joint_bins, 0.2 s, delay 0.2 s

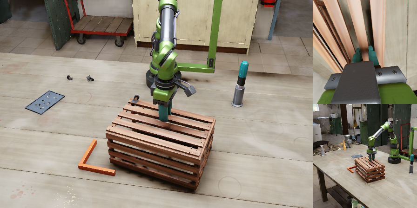R joints -15 24 -9 93 -17 76 87, 433 69 158, -1 0 -100, -98 22 1, 23. Camera 1207 175 805, -78 -14 -61, -17 99 -1

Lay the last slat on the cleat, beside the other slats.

128 128 128 128 128 128 128 103
